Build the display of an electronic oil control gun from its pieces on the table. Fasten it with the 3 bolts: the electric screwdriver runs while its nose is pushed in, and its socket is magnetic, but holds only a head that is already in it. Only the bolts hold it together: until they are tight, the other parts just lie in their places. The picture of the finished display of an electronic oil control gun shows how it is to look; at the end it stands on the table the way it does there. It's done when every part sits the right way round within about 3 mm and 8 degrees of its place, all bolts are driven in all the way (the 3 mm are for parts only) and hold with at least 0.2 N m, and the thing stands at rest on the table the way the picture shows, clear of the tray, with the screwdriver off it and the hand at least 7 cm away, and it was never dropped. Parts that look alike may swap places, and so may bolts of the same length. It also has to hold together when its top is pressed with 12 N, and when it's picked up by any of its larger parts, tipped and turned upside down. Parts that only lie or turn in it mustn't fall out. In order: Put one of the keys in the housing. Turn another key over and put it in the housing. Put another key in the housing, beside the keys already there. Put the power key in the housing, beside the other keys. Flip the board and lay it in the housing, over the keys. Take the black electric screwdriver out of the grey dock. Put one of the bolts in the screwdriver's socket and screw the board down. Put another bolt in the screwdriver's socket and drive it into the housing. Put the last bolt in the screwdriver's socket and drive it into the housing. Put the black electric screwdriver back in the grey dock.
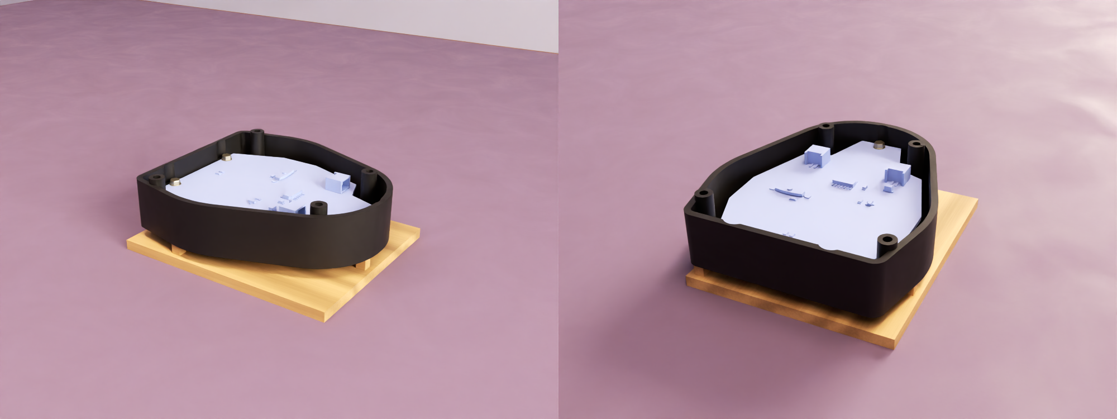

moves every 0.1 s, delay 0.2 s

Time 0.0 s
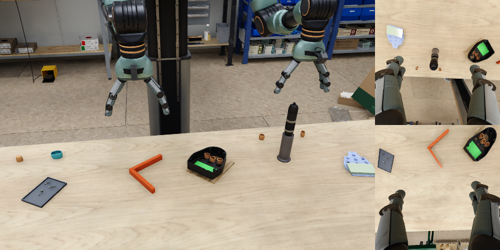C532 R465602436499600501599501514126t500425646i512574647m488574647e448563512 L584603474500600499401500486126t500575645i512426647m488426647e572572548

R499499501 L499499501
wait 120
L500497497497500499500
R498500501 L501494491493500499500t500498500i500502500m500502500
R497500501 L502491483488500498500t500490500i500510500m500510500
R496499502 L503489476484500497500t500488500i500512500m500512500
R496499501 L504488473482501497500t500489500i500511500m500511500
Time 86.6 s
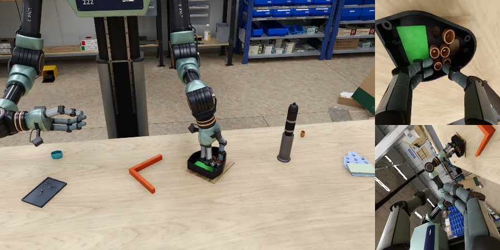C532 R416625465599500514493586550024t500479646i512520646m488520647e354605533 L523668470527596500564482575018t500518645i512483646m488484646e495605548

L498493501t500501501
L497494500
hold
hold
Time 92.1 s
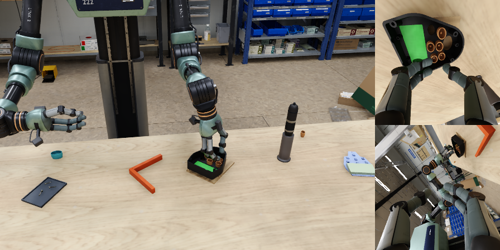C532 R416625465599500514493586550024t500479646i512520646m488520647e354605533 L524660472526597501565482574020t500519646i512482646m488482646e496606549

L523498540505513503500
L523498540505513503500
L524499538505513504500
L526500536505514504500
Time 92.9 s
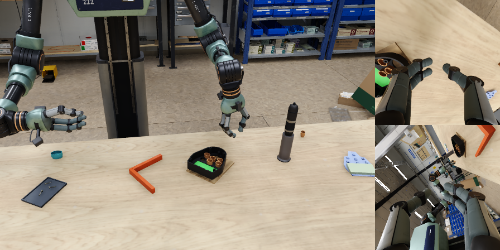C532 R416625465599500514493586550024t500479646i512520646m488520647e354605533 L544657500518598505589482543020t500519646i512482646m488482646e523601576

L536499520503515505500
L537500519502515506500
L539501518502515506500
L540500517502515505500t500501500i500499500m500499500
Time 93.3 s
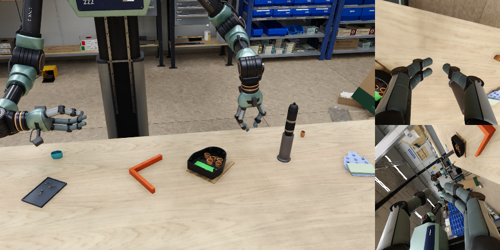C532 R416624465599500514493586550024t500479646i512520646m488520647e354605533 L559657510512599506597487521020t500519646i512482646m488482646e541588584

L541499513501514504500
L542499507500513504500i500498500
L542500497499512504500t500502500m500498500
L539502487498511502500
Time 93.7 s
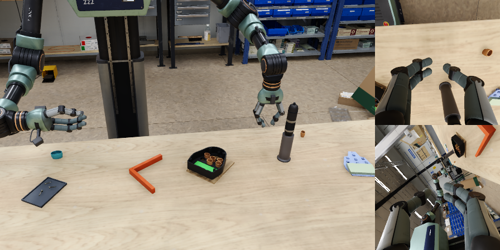C532 R416624465599500514493586550024t500479646i512520646m488520647e354605533 L577657516505600507600495500021t500520646i512482646m488481647e551576585

L537504482497510501500t500502500i500498500m500498500
L536505481496509501500
L529504484497507501500t500502500i500498500m500498500
R499499501 L520502488498505500500
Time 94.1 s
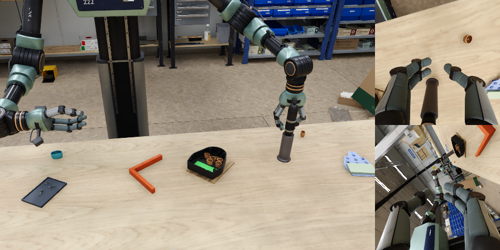C532 R416625465599500514493586550024t500479646i512520646m488520647e354605533 L594659510502600503599499484025t500522646i512480646m488480647e551578574

L510501493499503499500
hold
L499499500
hold
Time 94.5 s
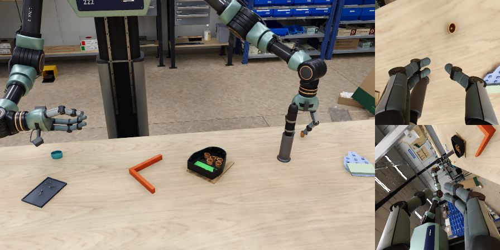C532 R416625464599500514493586550024t500479646i512520646m488520647e354605533 L602661506500600500598500478028t500523646i512478646m488478647e549579561

hold
hold
B494506500
B483516500
B473526500
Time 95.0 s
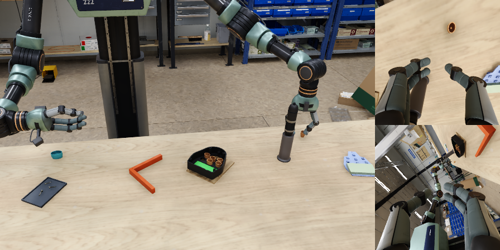C532 R416624465599500514493586550024t500479646i512520646m488520647e354605533 L602661506501600500598499478028t500523646i512478646m488478647e549579561

B471528500
B476523500
B487512500
hold
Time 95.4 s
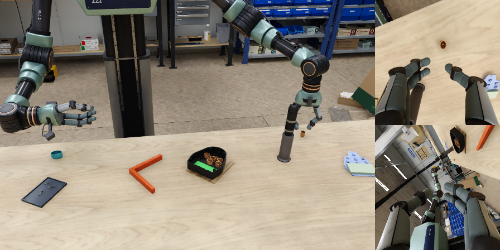C532 R423624476599500514493586550024t500479646i512520646m488520647e361605544 L609660516501600500598499478028t500523646i512478646m488478647e557579572

hold
hold
L501499503
hold
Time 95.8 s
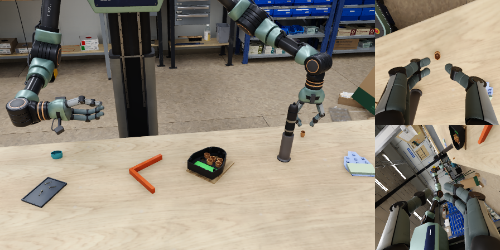C532 R426625479599500513493586550024t500479646i512520646m488520647e364605547 L612660519501600500598499478028t500523646i512478646m488478647e559579575

hold
hold
hold
hold
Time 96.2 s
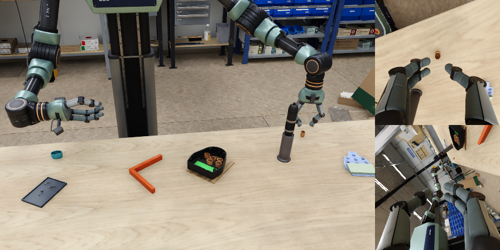C532 R426624479599500514493586550024t500479646i512520646m488520647e364605548 L612661520501600500598499478028t500523646i512478646m488478647e559579575

hold
hold
hold
hold
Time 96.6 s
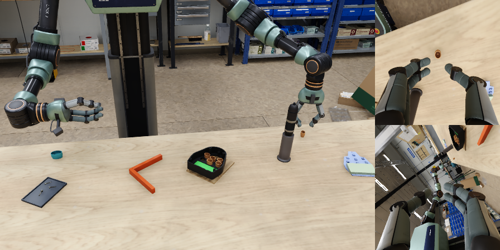C532 R426625478599500514493586550024t500479646i512520646m488520647e364605547 L612660519501600500598499478028t500523646i512478646m488478647e559579575

hold
hold
hold
hold
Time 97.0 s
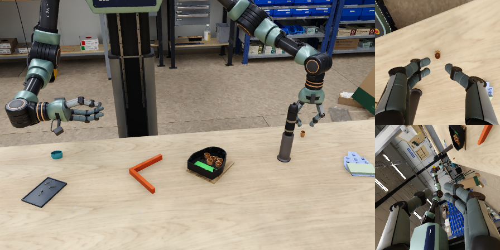C532 R426624479599500514493586550024t500479646i512520646m488520647e364605548 L612661520501600500598499478028t500523646i512478646m488478647e559579575

hold
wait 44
L500502502500499500500
L500509505500498500500
L501514507500497500500
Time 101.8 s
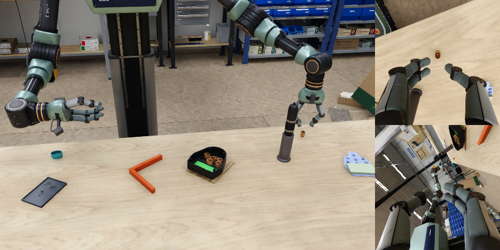C532 R426624479599500514493586550024t500479646i512520646m488520647e364605548 L612661520501600500598499478028t500523646i512478646m488478647e559579575

L501516506500497500500
L501515504
L499512502501499499500
L499509501
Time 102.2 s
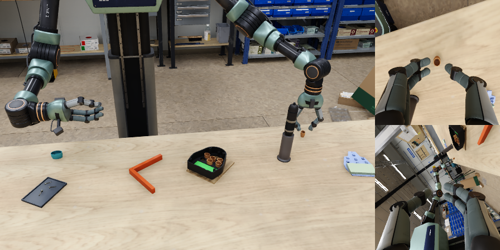C532 R426624479599500514493586550024t500479646i512520646m488520647e364605548 L613667522500600500598500482028t500523646i512478646m488478647e558580572

L498507501500500500500
L499505501
hold
hold
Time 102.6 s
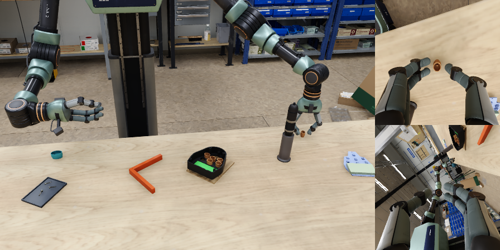C532 R426624479599500514493586550024t500479646i512520646m488520647e364605548 L613672522501600501598499482028t500523646i512478646m488478647e556580567

hold
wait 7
Lt500494500i500506500m500506500
Li500510500m500510500
Lt500494500i500505500m500505500
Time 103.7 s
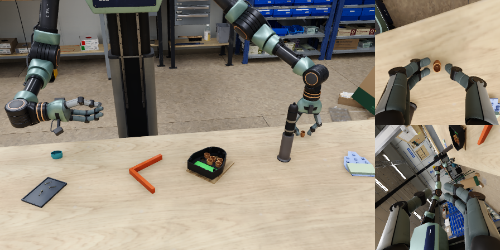C532 R426624479599500514493586550024t500479646i512520646m488520647e364605548 L613672522501600501598499482028t500523646i512478646m488478647e556580566

Lt500494500i500505500m500505500
Lt500496498i500502499m500502499
Lt500494497i500505498m500505498
Lt500493497i500505498m500506498
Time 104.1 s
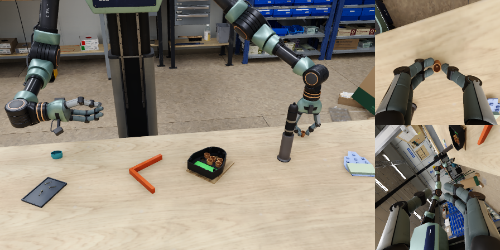C532 R426624479599500514493586550024t500479646i512520646m488520647e364605548 L613672522501600501598499482013t500515646i512486647m488485647e556580566

hold
Lt500495499
hold
hold
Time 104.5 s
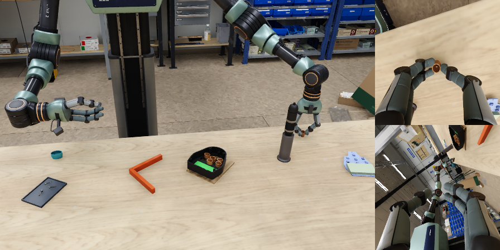C532 R426624479599500514493586550024t500479646i512520646m488520647e364605548 L613672522501600501598499482009t500513645i512487646m488487646e556580566

hold
Lm500504499
hold
hold
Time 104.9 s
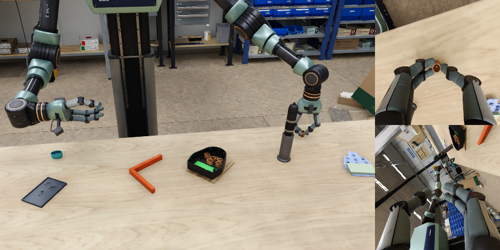C532 R426624479599500514493586550024t500479646i512520646m488520647e364605548 L613672522501600501598499482009t500514645i512487646m488487646e556580566

hold
hold
L499494501
L499486501i500504499
L497477499499499500500
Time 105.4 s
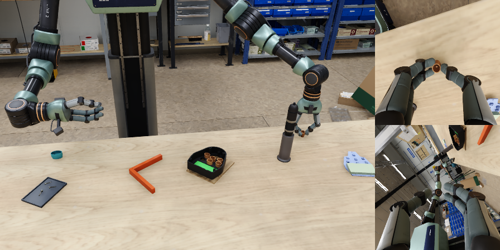C532 R426624479599500514493586550024t500479646i512520646m488520647e364605548 L613672522501600501598499482009t500514645i512487646m488487646e556580566

L491473497496497500500
L481476493493495501500
L469484489489492502500
L461491485486489503500
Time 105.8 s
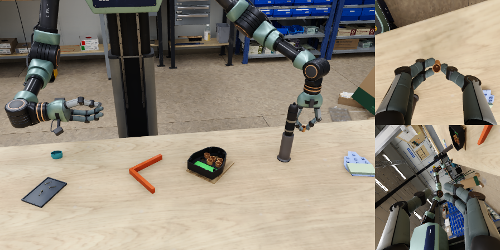C532 R426625479599500514493586550024t500479646i512520646m488520647e364605548 L611664521501600499599498484009t500514645i512488646m488487646e559580576

L458493485486489503500
L459494485488488503500m500505498
L459495485490488504500
L458496483493488504500
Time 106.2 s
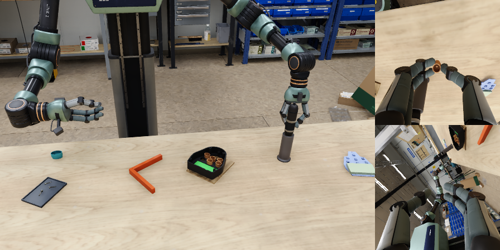C532 R426624479599500514493586550024t500479646i512520646m488520647e364605548 L596660515500598481600500498009t500514645i512488646m488487646e561578593

L458497482497488504500
L458498482499487504500
L458499483501487504500
L457500483503487504500
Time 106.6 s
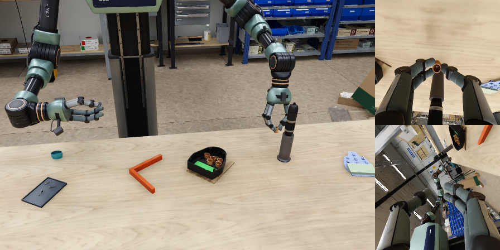C532 R426624479599500514493586550024t500479646i512520646m488520647e364605547 L579658508499596472599506516009t500514645i512488646m488488646e558581597

L456498482504487504500
L456497481504487504500
L457498480504487503500
L457499480505487503500
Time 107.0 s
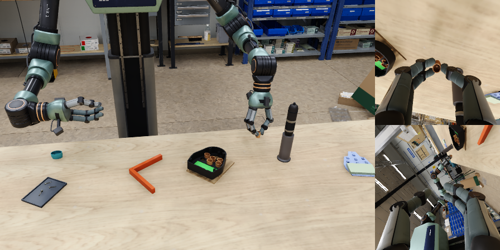C532 R426624479599500514493586550024t500479646i512520646m488520647e364605547 L560659500499597475593510536009t500514645i512488646m488488646e547592592

L458499481507487503500
L459499481510487502500
L463500483512488501500
L463500483514487501500
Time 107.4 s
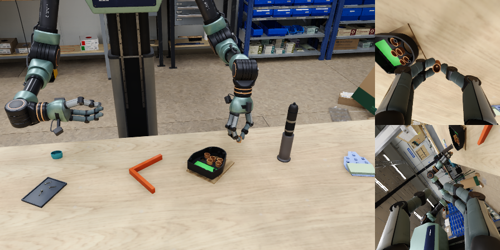C532 R426624479599500514493586550024t500479646i512520646m488520647e364605548 L542658491498598482583511554009t500514645i512488646m488488646e530602580

L464500484516487501500
L465500484517488501500
L467500486517489500500
L471499487515490500500
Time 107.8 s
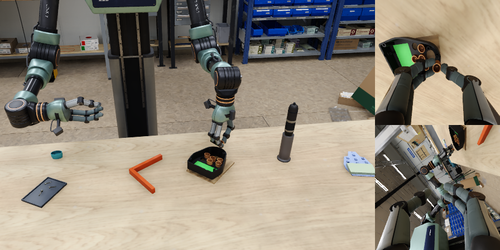C532 R426625479599500514493586550024t500479646i512520646m488520647e364605548 L526659484498600502571500570009t500514645i512488646m488488646e513604561

L478498490511493500500
L487498494507496500500
L495499498503498500500
L499499501
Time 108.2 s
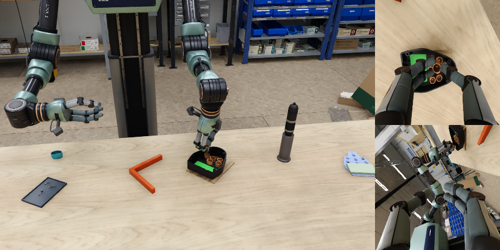C532 R426625479599500514493586550024t500479646i512520646m488520647e364605548 L514659478496597524561483578009t500514645i512488646m488488646e504597544

hold
hold
hold
hold
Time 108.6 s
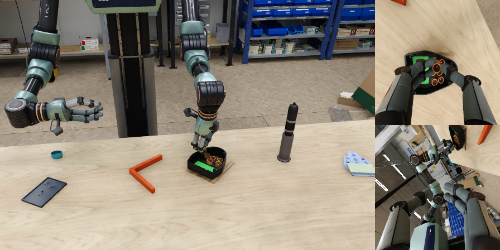C532 R426624479599500514493586550024t500479646i512520646m488520647e364605548 L512659478496596526559481578009t500514645i512488646m488488646e503595541

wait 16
L500500501
L500507500499503501500
L499514500499506501500
L500516501499505500500
L499515502499503500500
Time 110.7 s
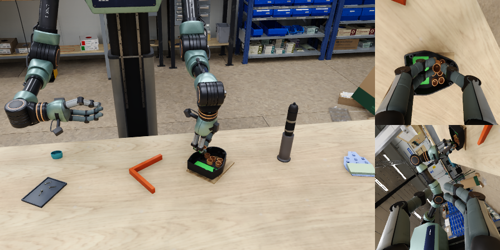C532 R426625479599500514493586550024t500479646i512520646m488520647e364605548 L512660478496596526561482577009t500514645i512488646m488488646e503595541

L500512502
L500508502
hold
L500500501
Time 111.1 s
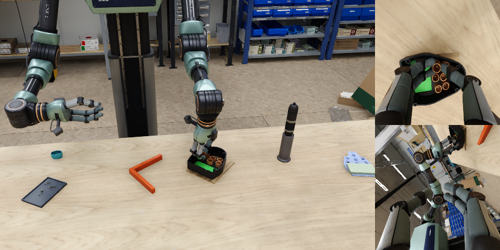C532 R426625479599500514493586550024t500479646i512520646m488520647e364605548 L512667478497597526565483574009t500514645i512488646m488488646e503595541

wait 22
L501499500
hold
hold
hold
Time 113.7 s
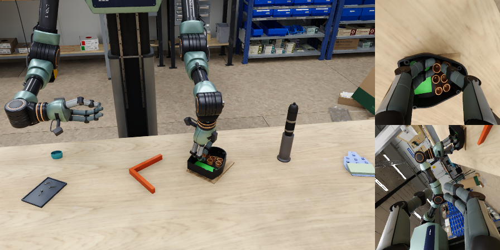C532 R426625479599500514493586550024t500479646i512520646m488520647e364605548 L512668478497597525565483574009t500514645i512488646m488488646e503595540

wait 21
Lt500497499i500502499m500502499
Lt500499500i500501500m500501500
Lt500502500i500498500m500498500
Lt500503500i500497500m500497500
Lt500503500i500496500m500497500
